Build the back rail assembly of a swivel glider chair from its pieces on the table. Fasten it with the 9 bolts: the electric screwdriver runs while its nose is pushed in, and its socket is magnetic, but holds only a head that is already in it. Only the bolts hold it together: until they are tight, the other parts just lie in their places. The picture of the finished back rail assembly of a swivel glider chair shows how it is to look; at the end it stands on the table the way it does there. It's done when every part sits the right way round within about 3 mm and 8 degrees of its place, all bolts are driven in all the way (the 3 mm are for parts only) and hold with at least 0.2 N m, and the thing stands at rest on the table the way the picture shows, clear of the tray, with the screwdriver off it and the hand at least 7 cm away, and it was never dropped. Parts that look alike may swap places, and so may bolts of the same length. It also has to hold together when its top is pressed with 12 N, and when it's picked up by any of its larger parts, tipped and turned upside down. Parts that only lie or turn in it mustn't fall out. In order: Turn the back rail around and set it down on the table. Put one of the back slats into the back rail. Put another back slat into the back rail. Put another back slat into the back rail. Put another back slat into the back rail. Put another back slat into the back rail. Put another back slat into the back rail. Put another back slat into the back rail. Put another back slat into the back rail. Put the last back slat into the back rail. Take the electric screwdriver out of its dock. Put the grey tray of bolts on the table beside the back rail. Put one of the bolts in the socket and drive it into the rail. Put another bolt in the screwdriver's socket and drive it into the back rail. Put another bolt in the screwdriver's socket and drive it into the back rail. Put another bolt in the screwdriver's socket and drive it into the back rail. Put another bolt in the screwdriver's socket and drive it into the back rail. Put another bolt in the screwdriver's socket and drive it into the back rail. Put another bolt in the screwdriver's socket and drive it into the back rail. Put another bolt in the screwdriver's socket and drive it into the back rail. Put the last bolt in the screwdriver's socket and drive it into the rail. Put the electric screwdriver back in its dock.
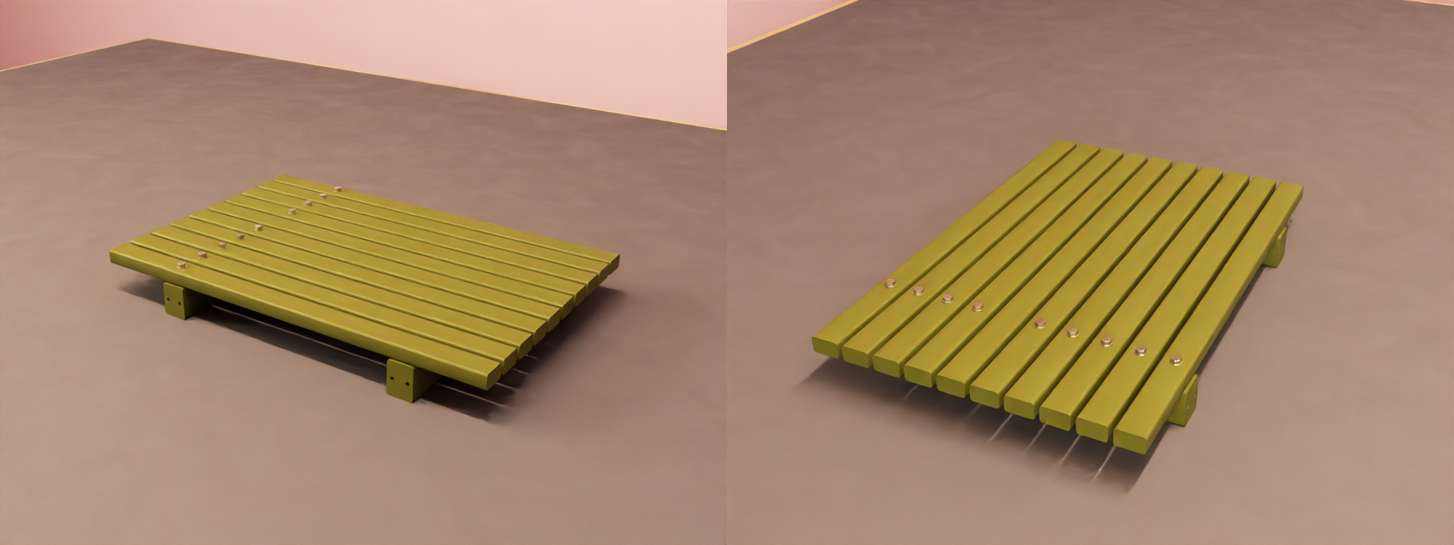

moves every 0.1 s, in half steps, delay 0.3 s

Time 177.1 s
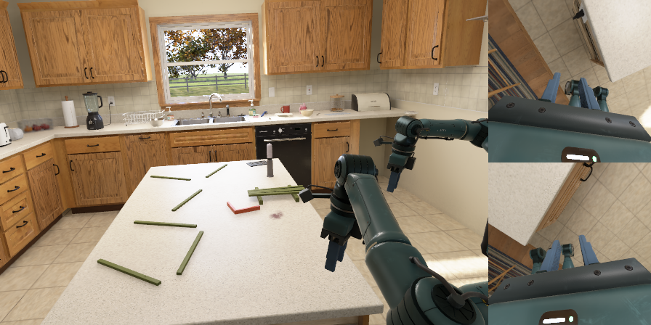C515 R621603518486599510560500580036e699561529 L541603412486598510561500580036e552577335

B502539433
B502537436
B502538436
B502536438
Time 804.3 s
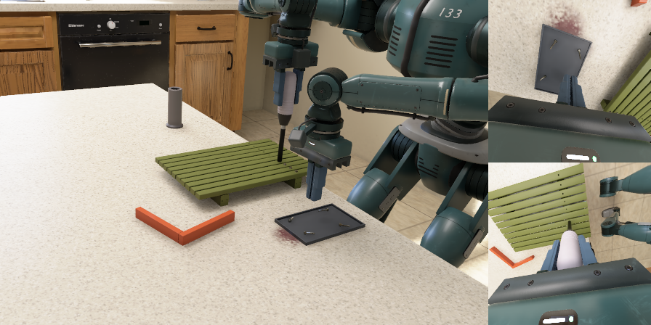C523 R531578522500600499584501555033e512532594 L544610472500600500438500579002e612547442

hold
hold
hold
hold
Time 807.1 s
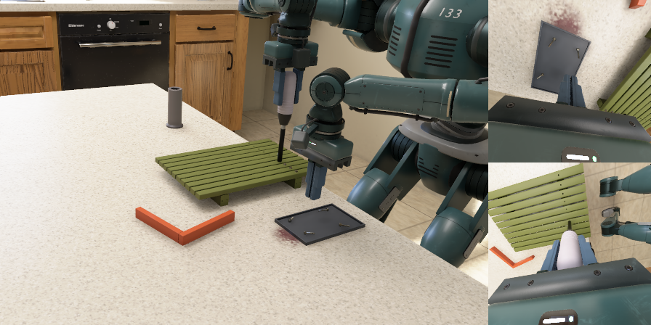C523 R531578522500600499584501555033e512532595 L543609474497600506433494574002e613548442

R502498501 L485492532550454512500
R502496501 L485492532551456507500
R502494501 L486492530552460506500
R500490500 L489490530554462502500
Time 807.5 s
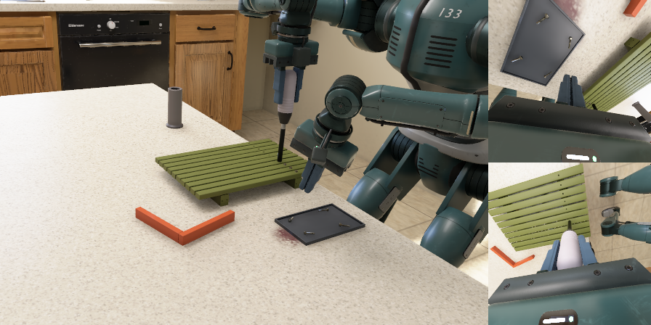C523 R531577522500600499584501555033e512532595 L540608480480593532416467544002e621553439

R500484500 L489488530557464499500
R500476500 L489486530557466497500
R501464498 L488486528558470495500
R502452491 L488486528560474492500
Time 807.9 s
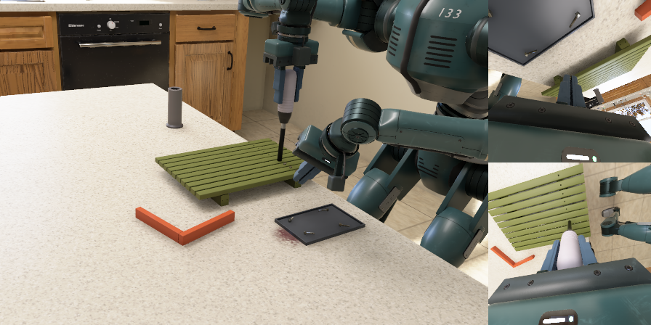C523 R531577522500600499584501555033e512532595 L537606487464573558410456500002e629561438

R500444477 L489486530562478490500
R497446459e512464459 L488484528563480489500
R497448443e520450449 L488484528560484489500
R497452433 L486486530549490490500
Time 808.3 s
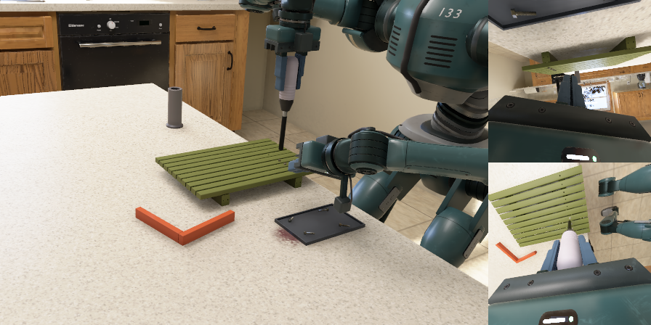C523 R531569521500600499584501555033e513528593 L534603493452545576412470462002e635571441

R498462442 L486486530533494493500
R498474458 L486484530518496497500
R499484476 L491484521508498499500
R499494492 L497486510
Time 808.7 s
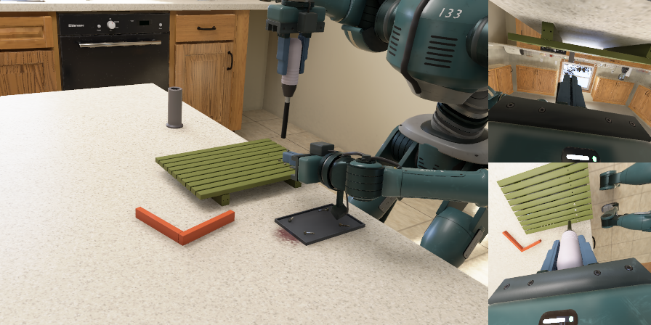C523 R531558508500600500584500555033e517520582 L531599500447516583416496446002e636582447

L499490504
hold
hold
hold
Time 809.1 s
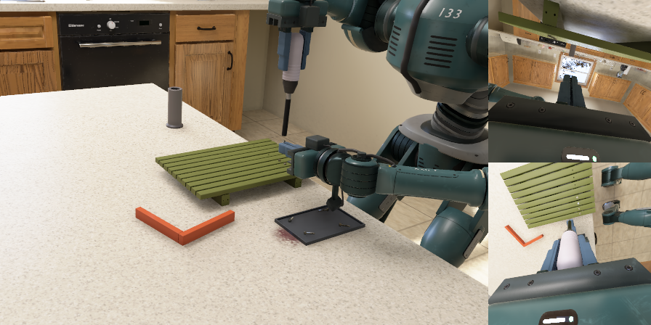C523 R530555504500600499584501555033e520518576 L530596504445511583416500445002e634584449

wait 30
L499498502
L499494502
L502492501
L500492500
L500492500
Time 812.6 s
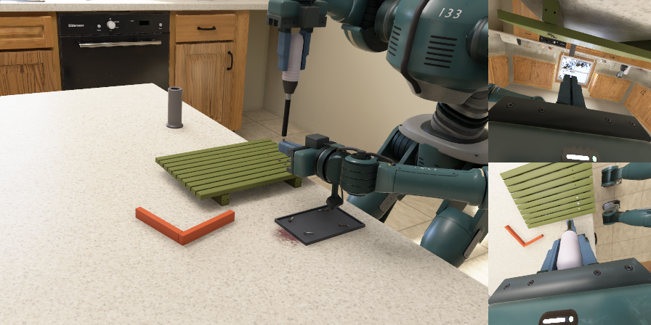C523 R530555504500600499584501555033e519518576 L529596504445512583416500445002e634584448

L500492500
L500494500
L498494499
L500492500
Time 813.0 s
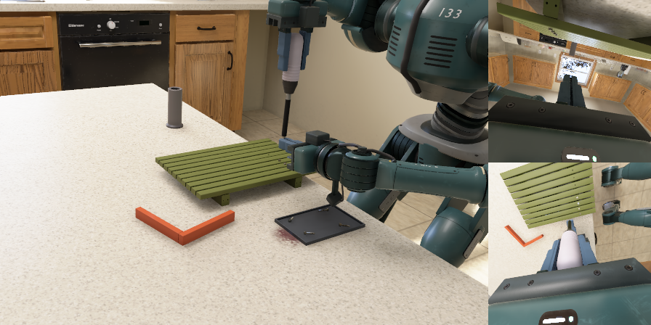C523 R530555504500600499584501555033e519518576 L530594504446512583416500445002e634583448

L500490500
L500490500
R500500500 L500502500
hold
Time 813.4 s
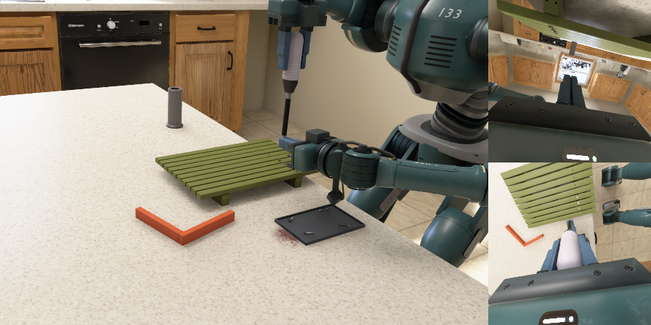C523 R530555504500600499584501555033e519517576 L529593504445512583416500445002e634582447

hold
hold
hold
hold
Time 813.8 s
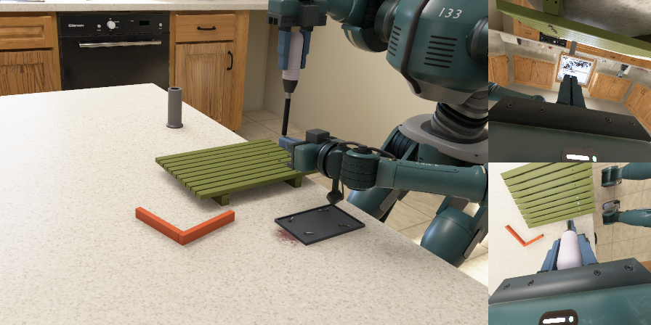C523 R530555504500600499584501555033e520517576 L529593504445512583416500445002e634583448

L500496500
L500492500
L500490500
L500488500
L500486500
L500486500
L500488500
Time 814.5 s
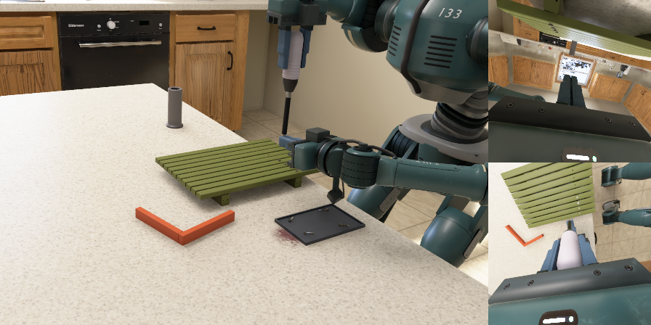C523 R530554504500600499584501555033e520517576 L529593504445512583416500445002e634582447

hold
L500496500
L500502500
L500504500
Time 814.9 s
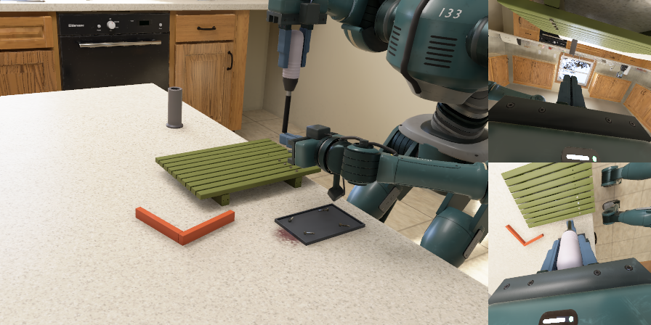C523 R530554504500600499584501555033e520517576 L529591504446513583416500445001e634581447

L500502500
hold
hold
hold
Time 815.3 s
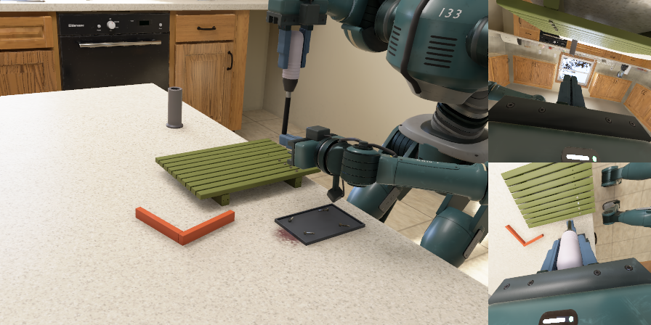C523 R530554504500600499584501555033e520517576 L529592504446512583416500445001e634582447

hold
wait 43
L500498500500500500514
L500498500500500500511
R500500500
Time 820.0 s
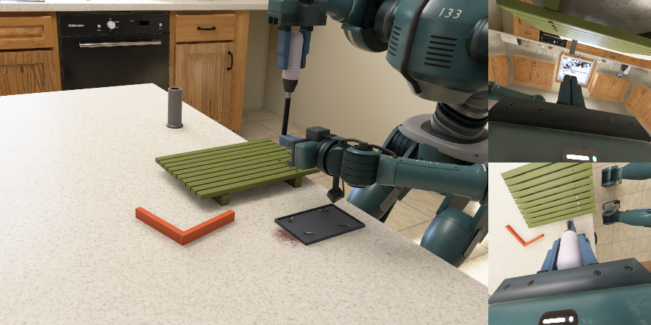C523 R530554504500600499584501555033e520517576 L529592504446512583416500445001e634582447

hold
hold
L506500492
L511502483501500498500
R500500503 L517506470498498490500
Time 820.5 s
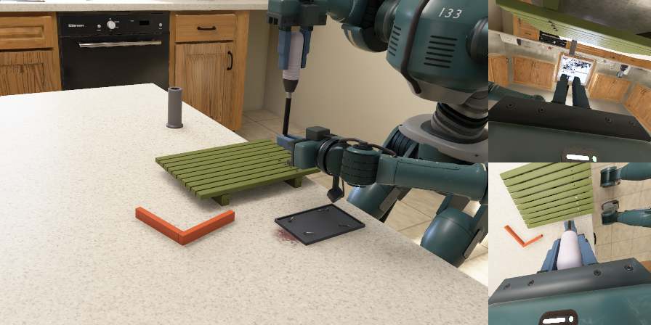C523 R530554504500600500584500555033e520517576 L529592504445512583416500445012e634582447

R501500508 L520512462493498477503
R498506524 L517516457487494462500
R496514543 L515520456483490451500
R493524563 L512522456481486444495
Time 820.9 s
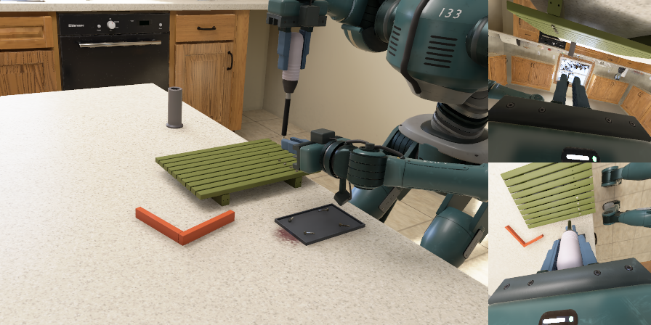C523 R530555504499600499584501555033e519517577 L532593499445516582417504444012e636581445

R492530578 L512522456479482443500
R491534582 L513520454478478444500
R493534579 L513520454477476446500
R494532565 L513518452476472447500
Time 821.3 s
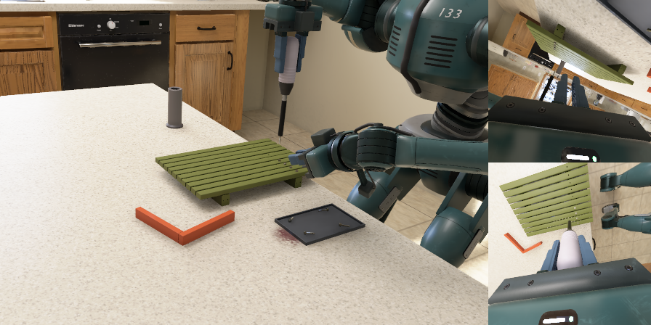C523 R529560515499600499584501555033e516520586 L535597489451546574428527436010e637567438

R497530546 L516518451474468449500
R498524524 L517518450472466452500
R498514509 L517516450471464453500
R499506502 L517514450470462458500
